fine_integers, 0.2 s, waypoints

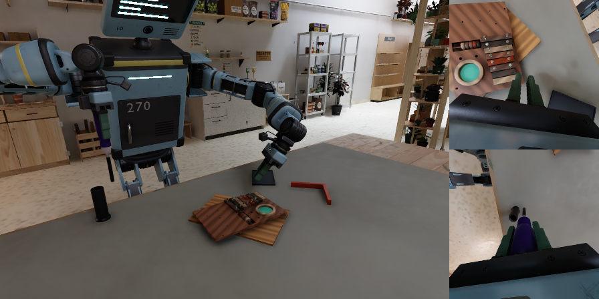R 364 -230 297, 0 0 -100, 98 17 0, 34. L 517 232 87, -28 -52 -81, -88 47 0, 12. Base. Camera 1161 -323 472, -80 51 -31, 55 83 -3
36387,-22952,29714,-20190,-24042,-71,3416,51674,23247,8745,13160,-22008,4313,1220,0,0,0

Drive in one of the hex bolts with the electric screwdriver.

36446,-22936,29783,-20202,-24028,-56,2020,51731,23253,8709,13150,-21993,4308,1220,3364,2910,0
